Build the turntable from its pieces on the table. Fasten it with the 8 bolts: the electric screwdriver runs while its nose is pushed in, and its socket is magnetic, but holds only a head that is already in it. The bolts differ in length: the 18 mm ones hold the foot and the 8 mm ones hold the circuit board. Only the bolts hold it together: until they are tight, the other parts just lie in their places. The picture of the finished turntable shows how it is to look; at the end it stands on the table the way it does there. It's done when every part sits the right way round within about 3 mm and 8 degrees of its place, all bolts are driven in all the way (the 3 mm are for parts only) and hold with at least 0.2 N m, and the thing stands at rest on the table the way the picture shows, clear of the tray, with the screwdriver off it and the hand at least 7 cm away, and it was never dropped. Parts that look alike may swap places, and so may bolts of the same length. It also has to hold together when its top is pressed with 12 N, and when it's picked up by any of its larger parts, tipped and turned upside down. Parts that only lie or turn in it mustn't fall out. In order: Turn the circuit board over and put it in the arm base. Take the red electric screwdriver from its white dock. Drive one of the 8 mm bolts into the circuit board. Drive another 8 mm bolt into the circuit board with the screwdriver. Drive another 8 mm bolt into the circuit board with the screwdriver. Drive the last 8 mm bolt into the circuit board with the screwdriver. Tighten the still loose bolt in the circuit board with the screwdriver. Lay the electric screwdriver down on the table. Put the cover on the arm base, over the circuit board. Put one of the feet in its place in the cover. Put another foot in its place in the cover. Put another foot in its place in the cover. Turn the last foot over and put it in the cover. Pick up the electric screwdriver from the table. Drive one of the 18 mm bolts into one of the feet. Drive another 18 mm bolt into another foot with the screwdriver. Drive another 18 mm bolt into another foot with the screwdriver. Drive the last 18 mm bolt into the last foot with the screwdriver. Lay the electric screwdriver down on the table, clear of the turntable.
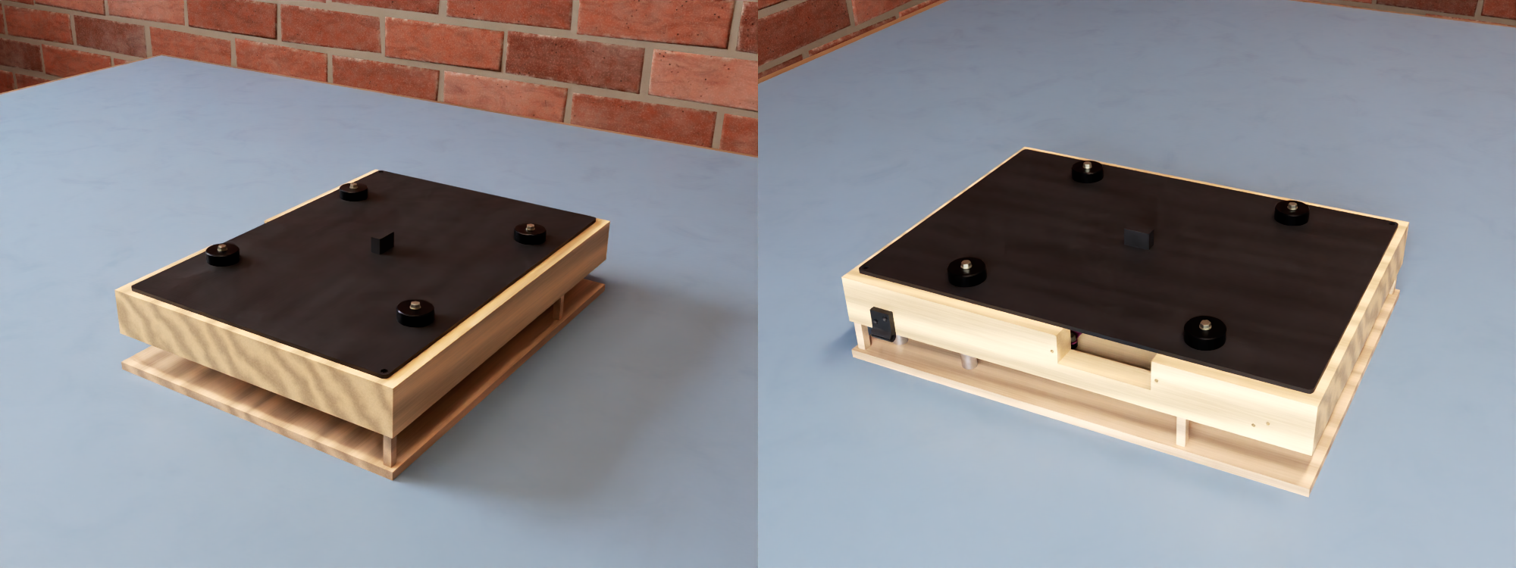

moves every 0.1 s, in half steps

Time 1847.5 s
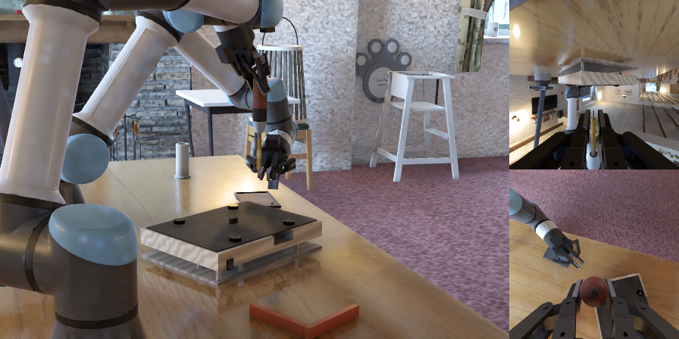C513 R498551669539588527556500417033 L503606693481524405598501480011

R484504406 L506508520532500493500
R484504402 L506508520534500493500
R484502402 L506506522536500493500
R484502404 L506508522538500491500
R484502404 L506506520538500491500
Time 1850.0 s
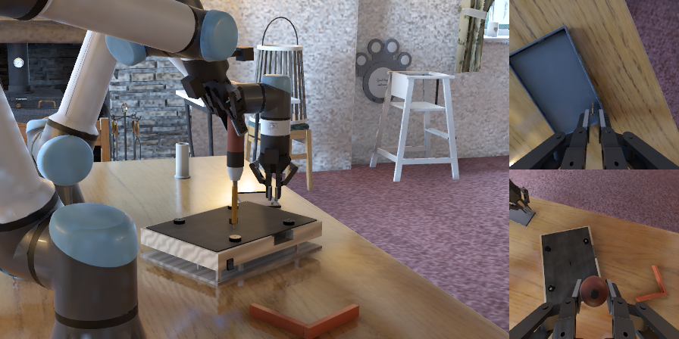C513 R486561596539588526556500417033 L509626718499600499598501479011

hold
L500500500
hold
hold
hold
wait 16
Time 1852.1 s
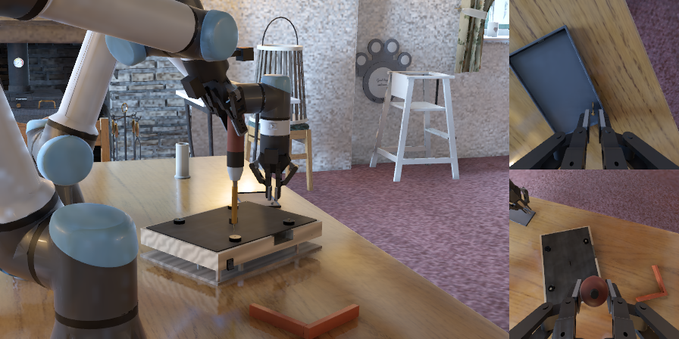C513 R486561596539588526556500417033 L509626718499600499598501479011

hold
hold
hold
hold
hold
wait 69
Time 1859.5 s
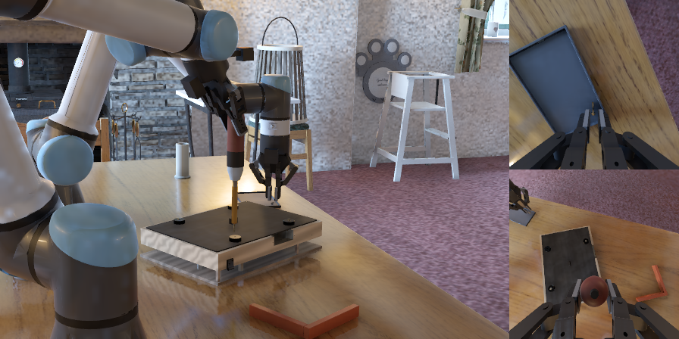C513 R486561596539588526556500417033 L509626718499600499598501479011

hold
hold
hold
hold
hold
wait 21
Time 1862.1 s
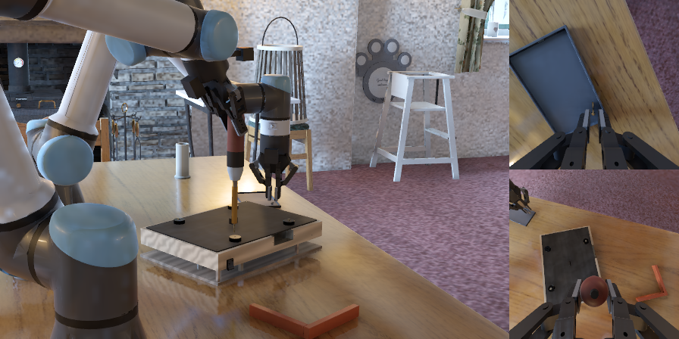C513 R486561596539588526556500417033 L509626718499600499598501479011

hold
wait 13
R500500500
R500502502
R502504502
R502504500
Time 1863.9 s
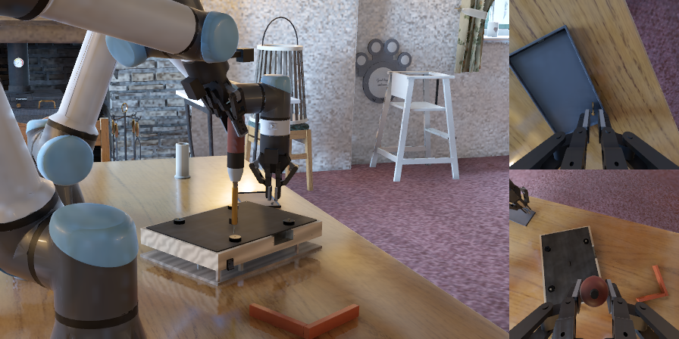C513 R486561596539588526556499417033 L509626718499600499598501479011

R502504500
R500504500
R500506500
R500504500
R500504500
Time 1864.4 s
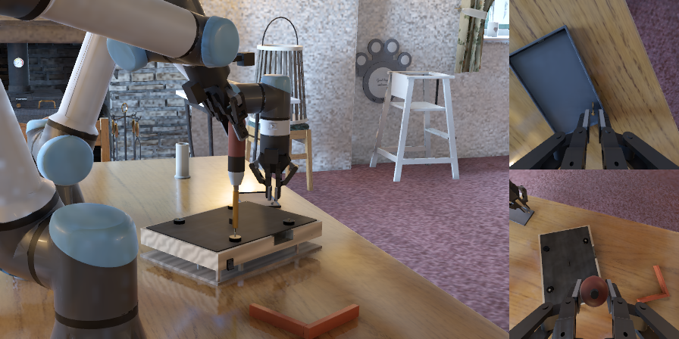C513 R487563596539588526556500417033 L509626718499600499598501479011

R500506498
R500506498
R498506500
R498504500
R500504500
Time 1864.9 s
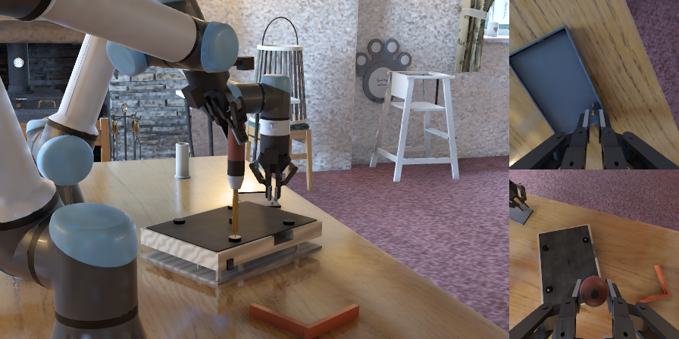C513 R487565596539588526556499417033 L509626718499600499598501479011

R500504500
R500504500
hold
R500498500
hold
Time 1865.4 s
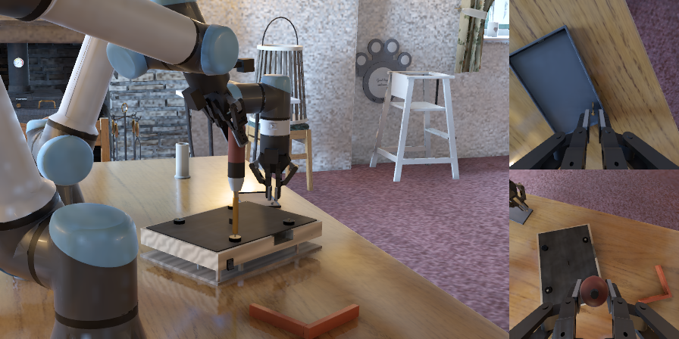C513 R487566596539588526556500417033 L509626718499600499598501479011

hold
hold
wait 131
R500500500
R500504500
R500508500
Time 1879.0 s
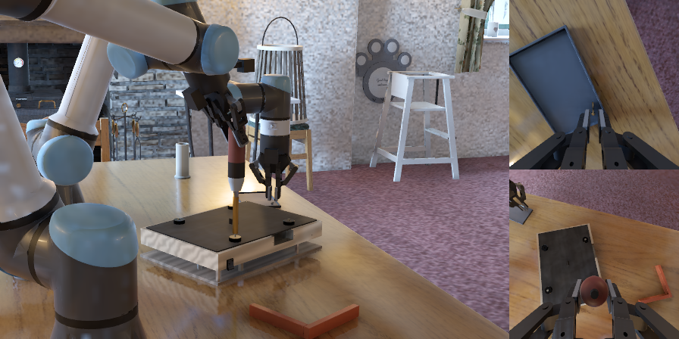C513 R487566596539588526556500417033 L509626718499600499598501479011

R500510500
R498510500
hold
hold
R498508498
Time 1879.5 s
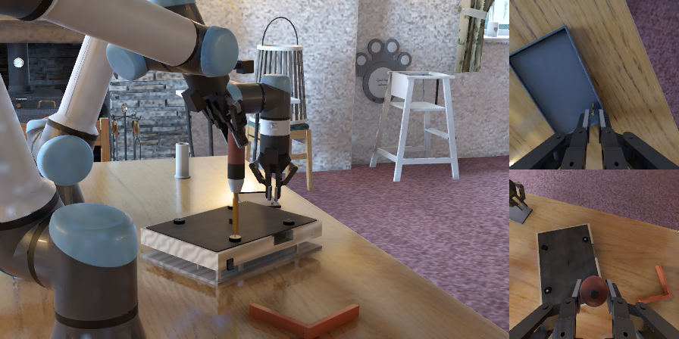C513 R487566596539588526556499417033 L509626718499600499598501479011

hold
R502510498
hold
R502508500
R502510502
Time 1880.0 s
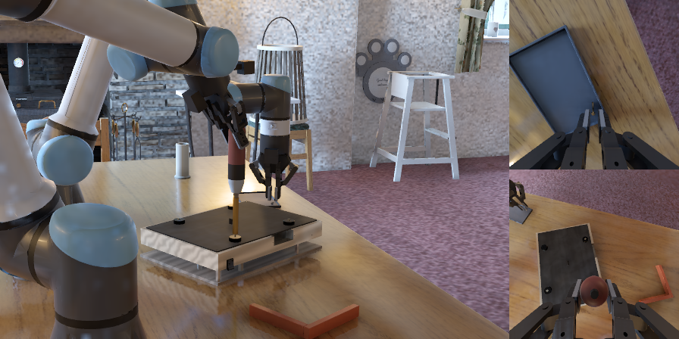C513 R487567596539588526557500417033 L509626718499600499598501479011

R500510502
R498508502
R496508500
hold
R500510498
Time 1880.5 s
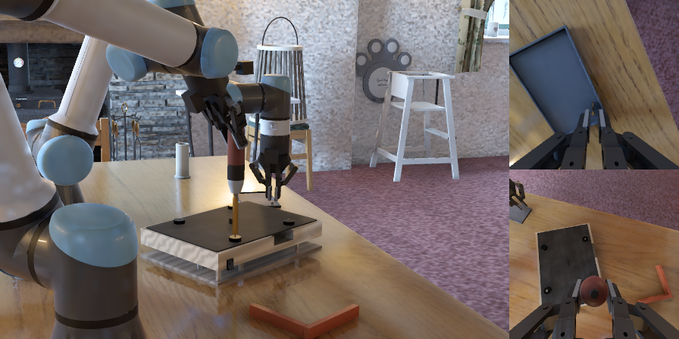C513 R487567596539588526557499418033 L509626718499600499598501479011

hold
hold
hold
hold
R500510500
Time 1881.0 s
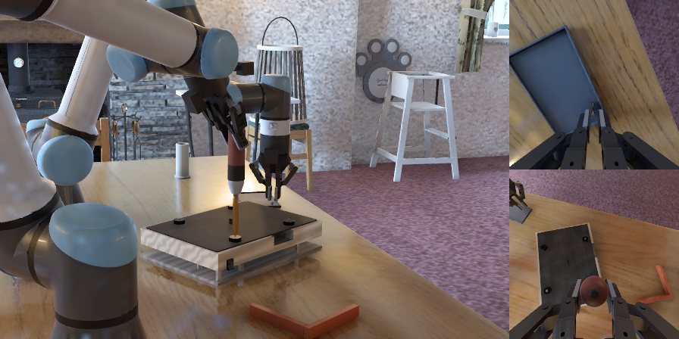C513 R487567596539588526556499417033 L509626718499600499598501479011

hold
hold
hold
hold
R500510500
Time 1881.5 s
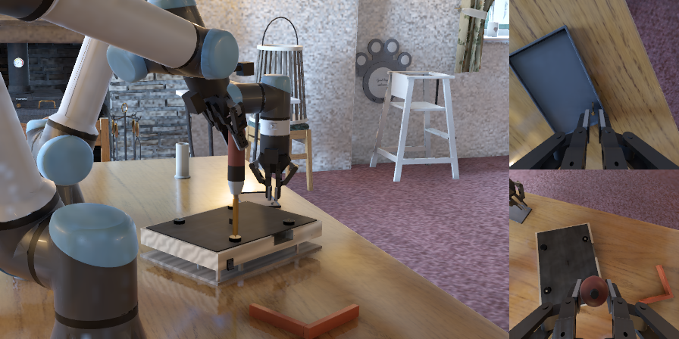C513 R487567596539588526556499417033 L509626718499600499598501479011

hold
hold
hold
hold
hold
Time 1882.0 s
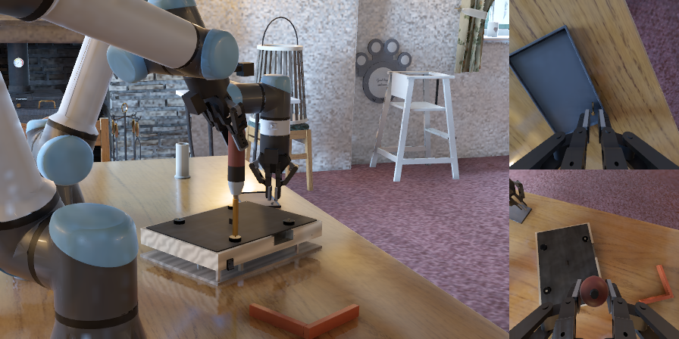C513 R487568596539588526556499417033 L509626718499600499598501479011

R500510500
hold
hold
hold
hold
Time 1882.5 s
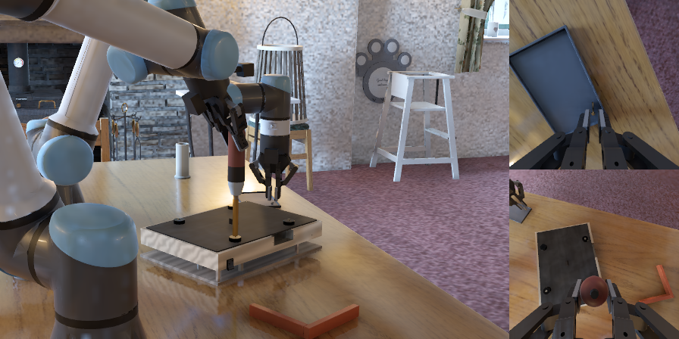C513 R487568596539588526556499417033 L509626718499600499598501479011

hold
hold
hold
R500510498
hold
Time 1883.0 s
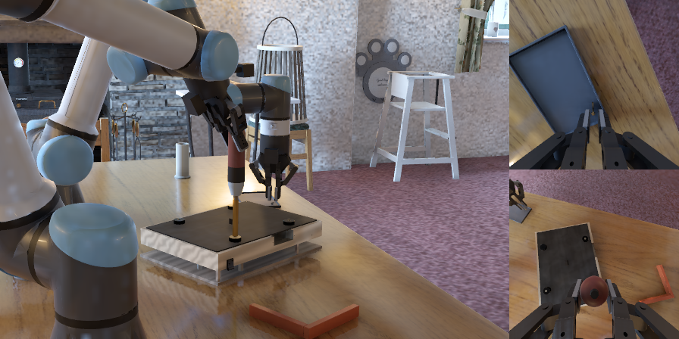C513 R487568596539588526557500417033 L509626718499600499598501479011

R500508500
hold
hold
R500510500
hold
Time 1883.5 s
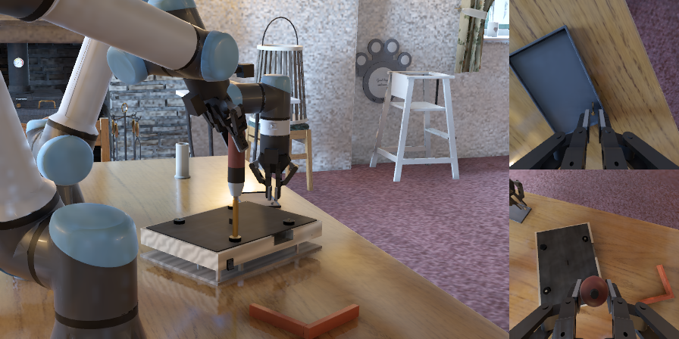C513 R487568596539588526556499417033 L509626718499600499598501479011

hold
hold
hold
hold
hold
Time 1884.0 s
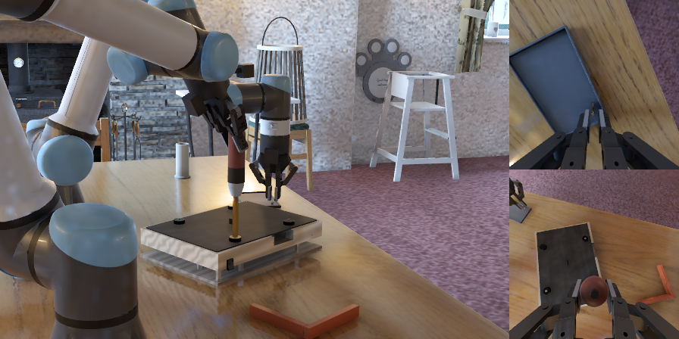C513 R487568596539588526557499418033 L509626718499600499598501479011

hold
R500510500
hold
hold
hold
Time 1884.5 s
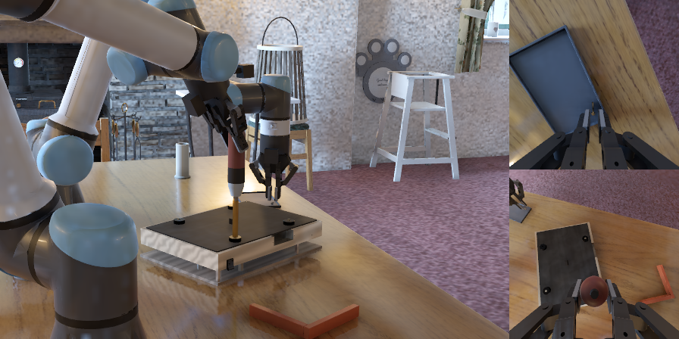C513 R487568596539588526557499418033 L509626718499600499598501479011

hold
hold
hold
hold
hold
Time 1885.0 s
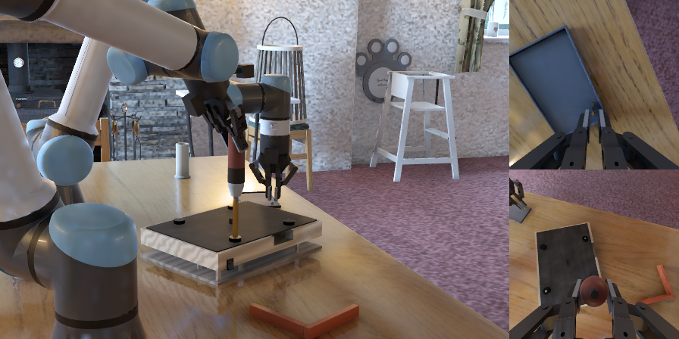C513 R487569596539588526556499417033 L509626718499600499598501479011

hold
hold
hold
hold
hold
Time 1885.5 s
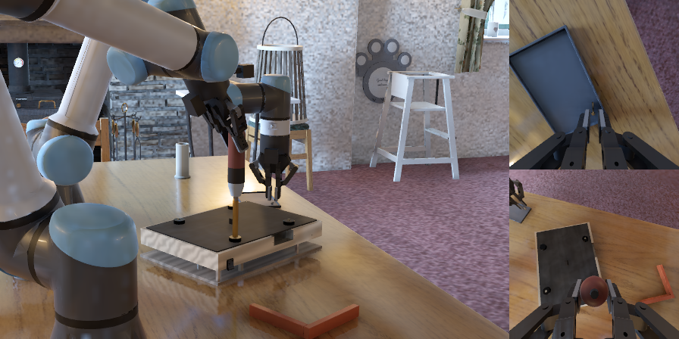C513 R487569596539588526556499417033 L509626718499600499598501479011

hold
hold
hold
hold
hold
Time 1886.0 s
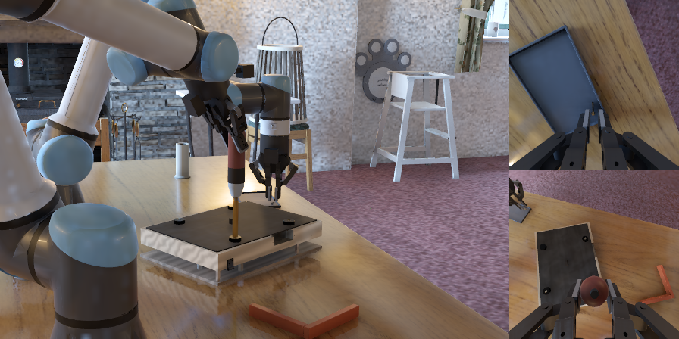C513 R487569596539588526556499417033 L509626718499600499598501479011

hold
hold
hold
hold
hold
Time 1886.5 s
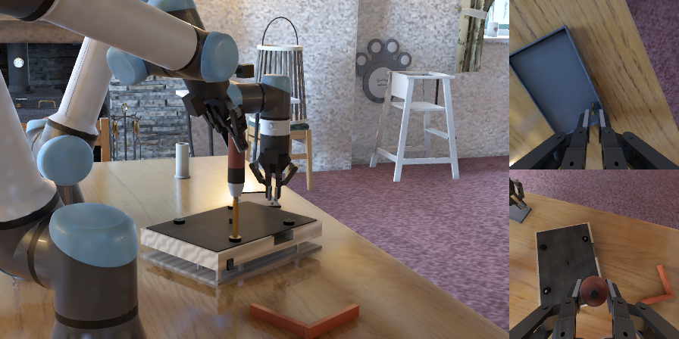C513 R487568596539588526556499417033 L509626718499600499598501479011

hold
hold
hold
hold
hold
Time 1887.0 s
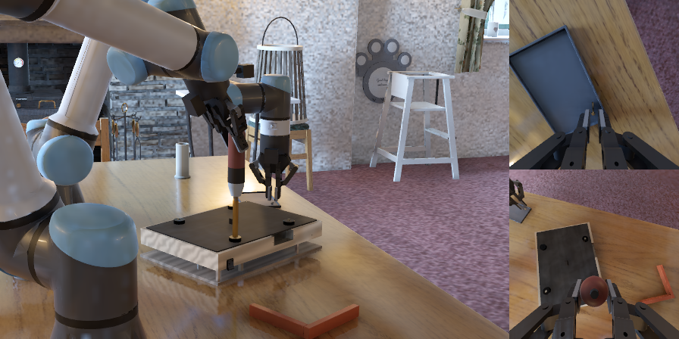C513 R487569596539588526556499417033 L509626718499600499598501479011

hold
hold
hold
hold
hold
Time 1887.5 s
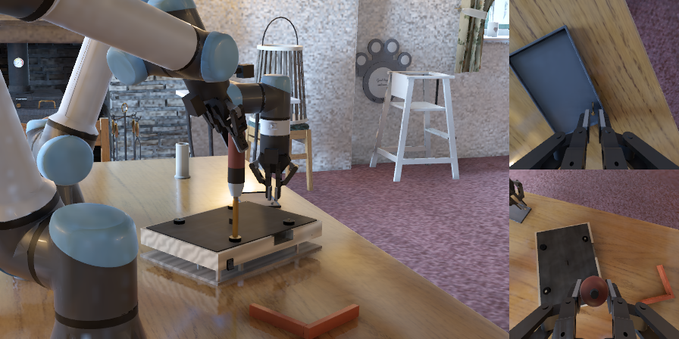C513 R487568596539588526556499417033 L509626718499600499598501479011

hold
hold
hold
hold
hold
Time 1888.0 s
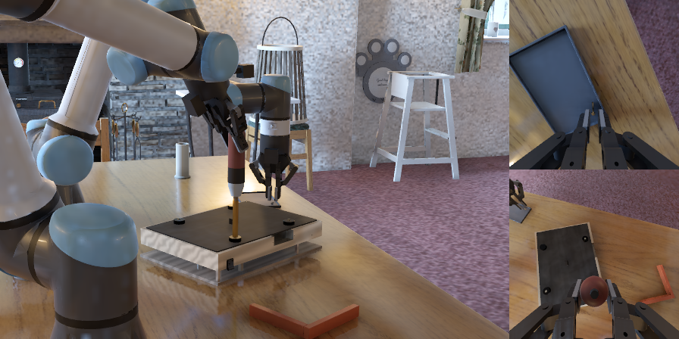C513 R487569596539588526556499417033 L509626718499600499598501479011

hold
hold
hold
hold
hold
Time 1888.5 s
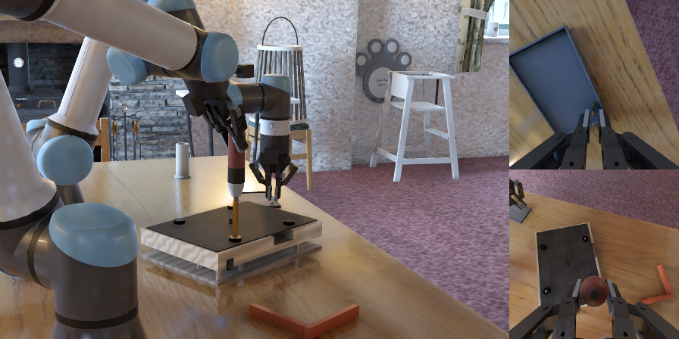C513 R487569596539588526556499417033 L509626718499600499598501479011

hold
hold
hold
hold
hold
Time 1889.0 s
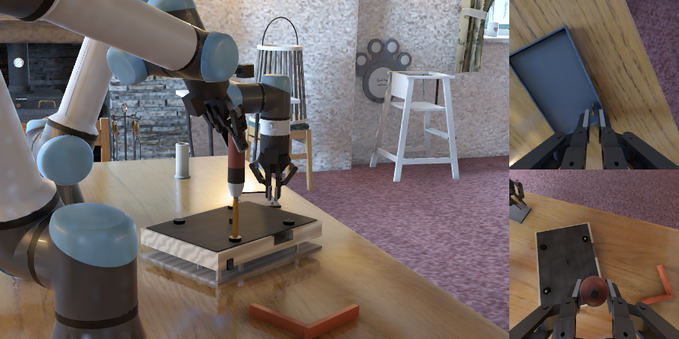C513 R487569596539588526556499417033 L509626718499600499598501479011

hold
hold
hold
hold
hold
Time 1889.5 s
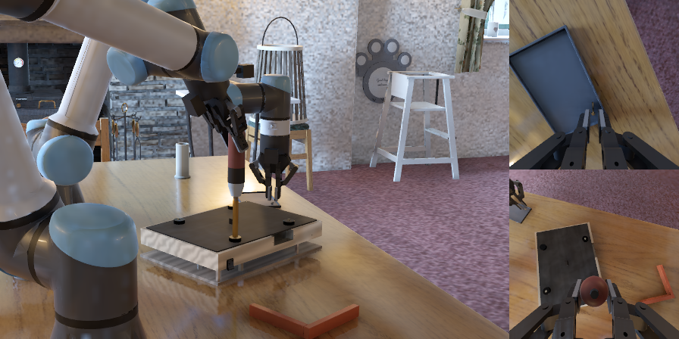C513 R487569596539588526556499417033 L509626718499600499598501479011

hold
hold
hold
hold
hold
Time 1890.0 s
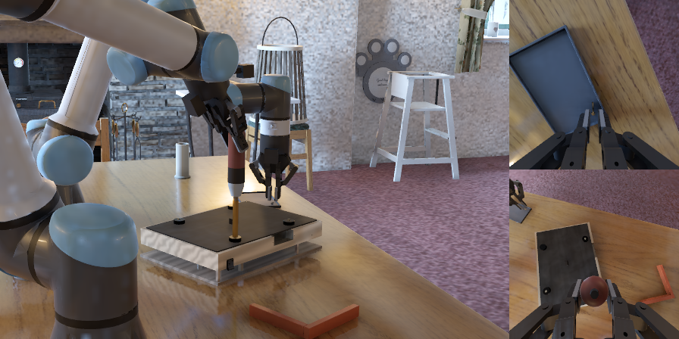C513 R487569596539588526556499417033 L509626718499600499598501479011

hold
hold
hold
hold
R500506498
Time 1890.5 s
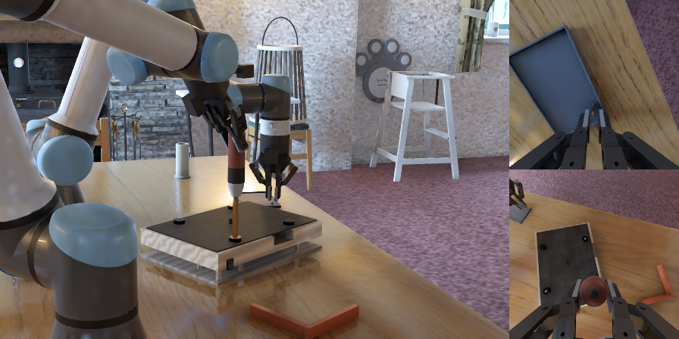C513 R487568596539588526556499417033 L509626718499600499598501479011

R500500498
R500494500
R500490500
R500484500
R500474500
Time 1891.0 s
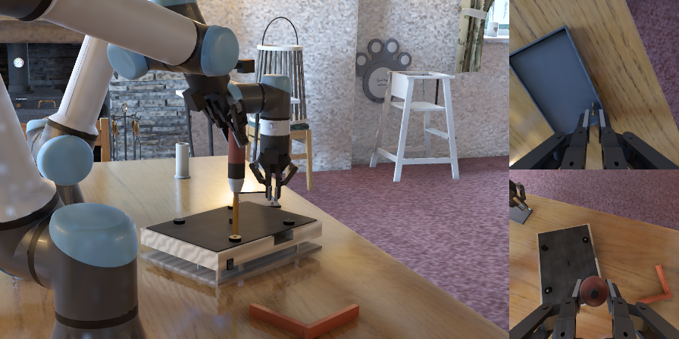C513 R487566596539588526556500417033 L509626718499600499598501479011

R498474500
R500476500
R500484500
R500492500
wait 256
L500502500
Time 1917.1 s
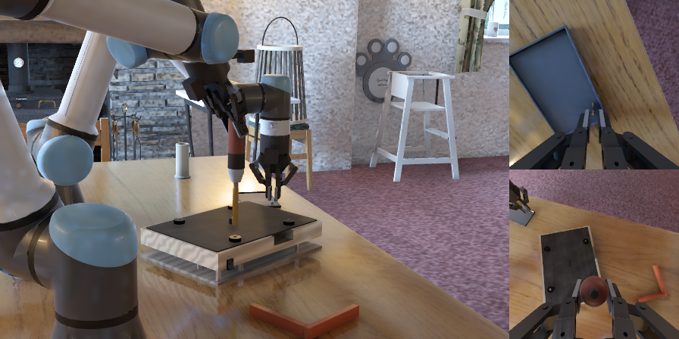C513 R487562596539588526556500417033 L509626718499600499598501479011

L498506500
L498508500
L498506500
L500504500
L500506500
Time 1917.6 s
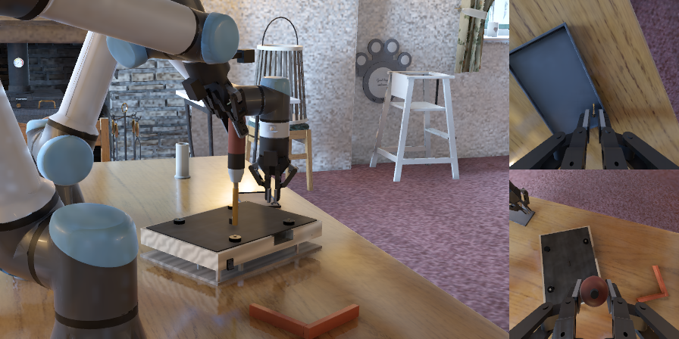C513 R487562596539588526556500417033 L509627718499600499598501479011

hold
L500502500
L500500500
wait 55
L500500500500500500497
hold
hold
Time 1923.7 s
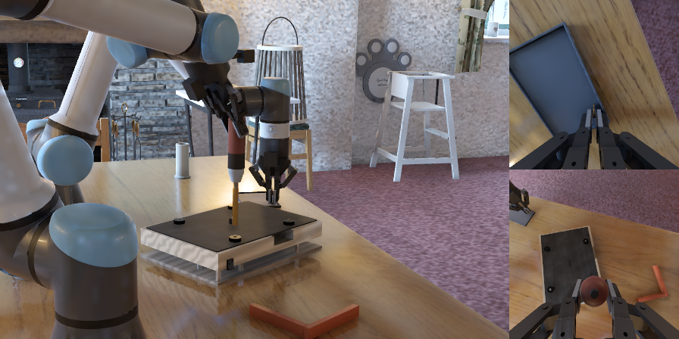C513 R487562596539588526556500417033 L509627718499600499598501479006

hold
hold
L496500500
L490500500
L488500498
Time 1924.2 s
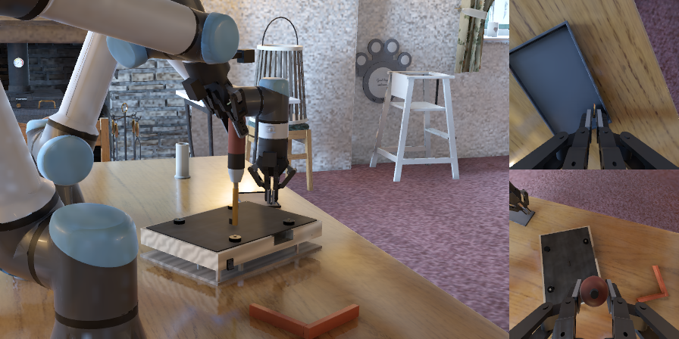C513 R487562596539588526556500417033 L508628718499600499598501479006

L488500498
L490500500
L492500500
hold
L498500500
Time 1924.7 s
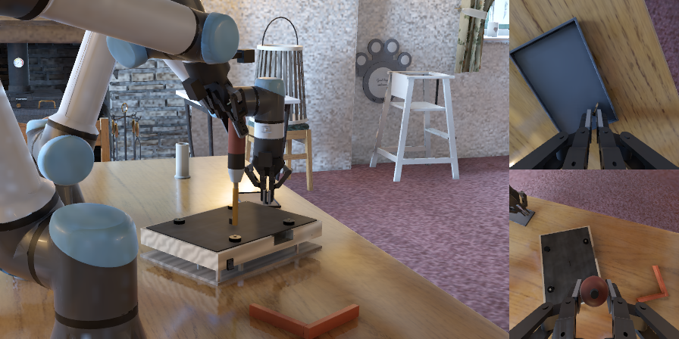C513 R487562596539588526556500417033 L506628717499600499598500479006

hold
L500500500
hold
hold
hold
hold
